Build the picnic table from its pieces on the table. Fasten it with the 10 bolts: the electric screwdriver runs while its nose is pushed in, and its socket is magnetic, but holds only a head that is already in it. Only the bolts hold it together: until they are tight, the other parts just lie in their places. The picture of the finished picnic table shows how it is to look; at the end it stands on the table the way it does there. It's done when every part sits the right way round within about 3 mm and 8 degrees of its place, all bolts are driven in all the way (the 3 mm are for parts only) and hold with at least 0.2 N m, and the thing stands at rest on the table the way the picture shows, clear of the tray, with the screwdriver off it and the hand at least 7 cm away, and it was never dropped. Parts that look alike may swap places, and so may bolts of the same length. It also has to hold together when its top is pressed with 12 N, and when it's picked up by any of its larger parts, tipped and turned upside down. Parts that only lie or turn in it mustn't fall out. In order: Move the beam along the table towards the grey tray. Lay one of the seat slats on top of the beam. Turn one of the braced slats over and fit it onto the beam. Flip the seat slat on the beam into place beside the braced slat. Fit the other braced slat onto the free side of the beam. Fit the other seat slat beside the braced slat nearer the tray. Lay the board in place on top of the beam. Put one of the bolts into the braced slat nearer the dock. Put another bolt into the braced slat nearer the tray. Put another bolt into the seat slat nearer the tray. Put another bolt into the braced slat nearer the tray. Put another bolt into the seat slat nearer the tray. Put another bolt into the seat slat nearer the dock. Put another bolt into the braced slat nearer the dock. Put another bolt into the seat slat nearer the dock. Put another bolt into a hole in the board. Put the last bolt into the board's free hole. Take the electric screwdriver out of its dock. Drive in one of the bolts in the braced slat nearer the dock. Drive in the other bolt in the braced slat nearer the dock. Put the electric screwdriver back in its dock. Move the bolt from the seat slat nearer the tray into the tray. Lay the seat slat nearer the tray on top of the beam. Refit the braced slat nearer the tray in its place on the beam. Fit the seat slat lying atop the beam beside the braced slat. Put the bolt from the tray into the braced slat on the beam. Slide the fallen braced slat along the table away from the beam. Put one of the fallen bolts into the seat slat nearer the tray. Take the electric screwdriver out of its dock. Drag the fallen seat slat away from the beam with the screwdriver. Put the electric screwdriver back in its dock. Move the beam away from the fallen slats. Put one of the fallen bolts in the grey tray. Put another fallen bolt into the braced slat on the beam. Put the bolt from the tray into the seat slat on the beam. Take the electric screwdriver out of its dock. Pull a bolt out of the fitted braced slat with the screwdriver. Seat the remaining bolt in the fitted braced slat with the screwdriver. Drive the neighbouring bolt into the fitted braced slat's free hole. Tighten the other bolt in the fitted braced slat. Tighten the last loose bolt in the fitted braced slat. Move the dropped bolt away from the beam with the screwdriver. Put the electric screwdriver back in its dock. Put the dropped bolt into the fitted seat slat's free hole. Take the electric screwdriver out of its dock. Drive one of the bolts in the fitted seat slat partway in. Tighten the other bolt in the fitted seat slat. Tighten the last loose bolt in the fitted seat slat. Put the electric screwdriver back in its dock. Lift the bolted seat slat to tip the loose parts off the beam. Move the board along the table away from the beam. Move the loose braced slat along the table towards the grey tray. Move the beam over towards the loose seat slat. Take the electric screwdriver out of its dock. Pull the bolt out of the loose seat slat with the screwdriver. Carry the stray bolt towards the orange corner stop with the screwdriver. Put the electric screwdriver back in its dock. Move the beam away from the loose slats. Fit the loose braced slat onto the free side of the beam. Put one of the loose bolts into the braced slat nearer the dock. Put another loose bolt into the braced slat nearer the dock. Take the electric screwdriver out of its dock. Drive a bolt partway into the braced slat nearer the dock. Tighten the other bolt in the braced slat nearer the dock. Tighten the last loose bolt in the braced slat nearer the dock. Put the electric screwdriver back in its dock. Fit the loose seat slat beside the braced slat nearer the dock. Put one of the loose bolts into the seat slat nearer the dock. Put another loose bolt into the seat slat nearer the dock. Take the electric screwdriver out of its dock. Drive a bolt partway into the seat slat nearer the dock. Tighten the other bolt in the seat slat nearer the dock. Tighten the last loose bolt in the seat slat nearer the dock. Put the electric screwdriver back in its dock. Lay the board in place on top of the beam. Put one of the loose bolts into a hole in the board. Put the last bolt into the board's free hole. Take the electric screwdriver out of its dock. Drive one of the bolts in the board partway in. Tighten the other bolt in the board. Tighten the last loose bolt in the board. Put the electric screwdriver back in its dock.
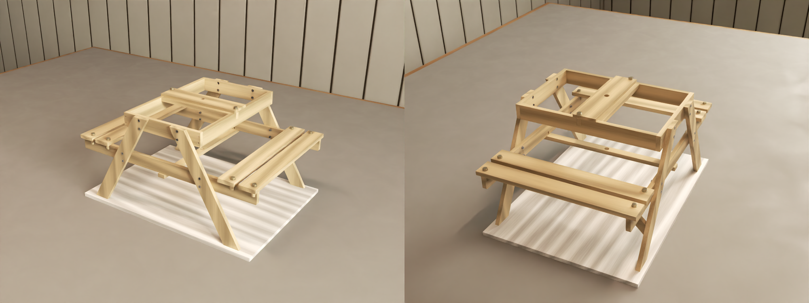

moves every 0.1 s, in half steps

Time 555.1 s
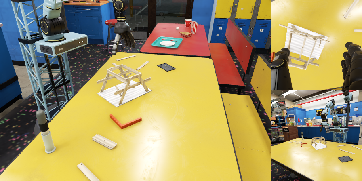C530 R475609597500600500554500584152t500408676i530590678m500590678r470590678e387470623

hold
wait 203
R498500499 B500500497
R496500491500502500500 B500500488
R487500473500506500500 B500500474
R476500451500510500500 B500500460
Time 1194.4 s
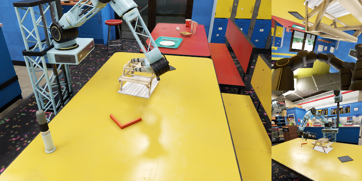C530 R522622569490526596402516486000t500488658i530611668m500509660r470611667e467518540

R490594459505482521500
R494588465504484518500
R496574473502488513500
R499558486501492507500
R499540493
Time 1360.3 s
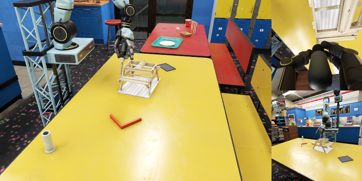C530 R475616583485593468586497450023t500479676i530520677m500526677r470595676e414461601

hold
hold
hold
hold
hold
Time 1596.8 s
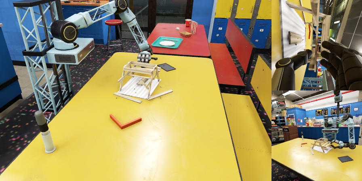C530 R511653632483499402500400501024t500475676i530522678m500522678r470522678e464554692

R495498468
R495498475
R497498485
hold
hold
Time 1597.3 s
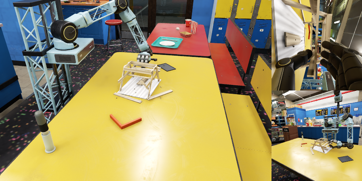C530 R510652627483499402500400501024t500475676i530522678m500522678r470522678e465552691

hold
R500500500t500504500i500496500m500497500r500497500
Rt500505500i500495500m500496500r500496500
Rt500505500i500495500
Rt500505500i500495500m500496500r500496500
Rt500505500i500495500m500496500r500496500
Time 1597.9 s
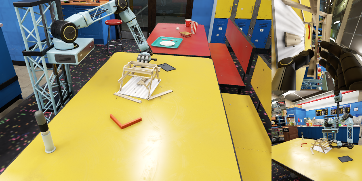C530 R511652627483499402500400501015t500480676i530517678m500518678r470518678e465552691

Rt500505500i500495500m500496500r500496500
Rt500505500i500495500m500496500r500496500
Rt500505500i500495500m500496500r500496500
Rt500505500i500495500m500496500r500496500
Rt500500499i500499500m500496501r500496501
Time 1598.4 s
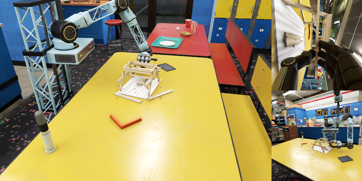C530 R511652627483499402500400501004t500486676i530511679m500513678r470513678e465552691

Rt500499499i500500499m500496500r500495500
Rt500504499i500497499m500500499r500500499
Rt500507498i500496499m500500499r500501499
hold
Rr500499499
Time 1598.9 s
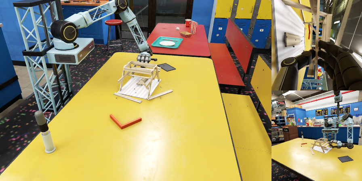C530 R511652627483499402500400501003t500486676i530511679m500512678r470513678e465552691

hold
Rm500498499
hold
hold
hold
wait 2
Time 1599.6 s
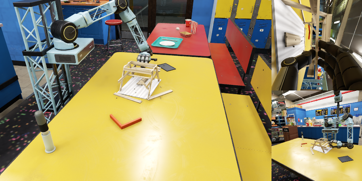C530 R511652627483499402500400501002t500486676i530511679m500512678r470513678e465552691

hold
R500498500
R502496501
R504494509t500504499
R507494517
R508494527
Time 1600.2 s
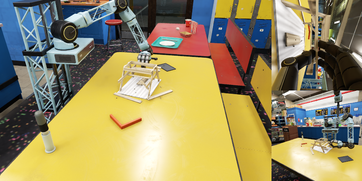C530 R512651630483499402500400501003t500486676i530511679m500512678r470513678e464552691

R513494532
R516494538
R516492538
R507486533e485502515
R493478521497498501500e471496525
